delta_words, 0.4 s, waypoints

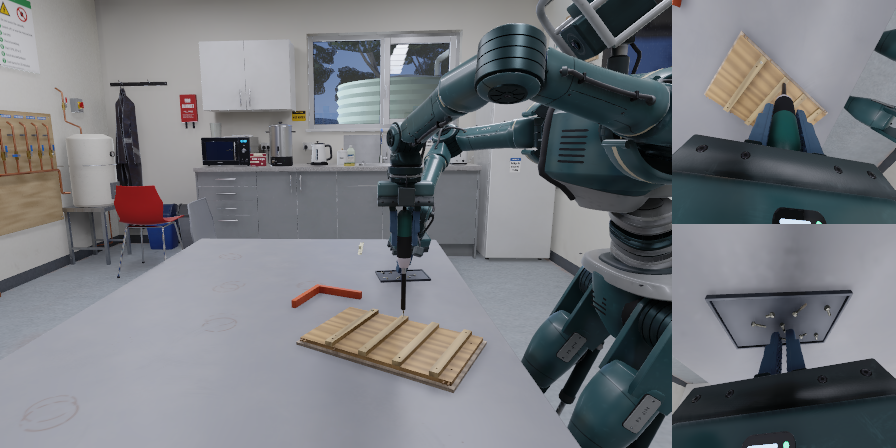R 193 378 1252, -14 90 41, -95 0 -31, 8. L 140 206 886, 1 100 1, 100 -1 -7, 30. Base. Camera 404, 0 19 98, 100 1 0

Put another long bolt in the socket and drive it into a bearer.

R left 1 down 9 tipaway 0 close 8 L left 1 down 3 near 1 tipaway 0 close 30 B500500500
